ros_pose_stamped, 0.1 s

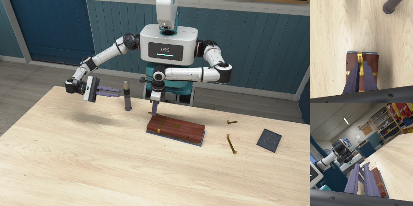R 473 -179 259, 0 100 0, 71 0 -71, 13. L 405 -2 112, -1 -10 -99, -100 -9 2, 11. Base. Camera 1334 226 938, -76 -18 -62, -24 97 0
right_pose: {position: {x: 0.4729, y: -0.1790, z: 0.2594}, orientation: {x: -0.652, y: -0.270, z: -0.272, w: 0.654}}
right_gripper: {position: 0.0130}
left_pose: {position: {x: 0.4054, y: -0.0022, z: 0.1118}, orientation: {x: 0.739, y: -0.672, z: 0.031, w: 0.041}}
left_gripper: {position: 0.0110}
base: {forward: 0.0000, left: 0.0000, turn_left: 0.000}

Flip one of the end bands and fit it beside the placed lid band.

right_pose: {position: {x: 0.4729, y: -0.1791, z: 0.2595}, orientation: {x: -0.653, y: -0.269, z: -0.271, w: 0.654}}
left_pose: {position: {x: 0.4021, y: -0.0030, z: 0.0952}, orientation: {x: 0.693, y: -0.721, z: 0.006, w: 0.007}}
left_gripper: {position: 0.0004}
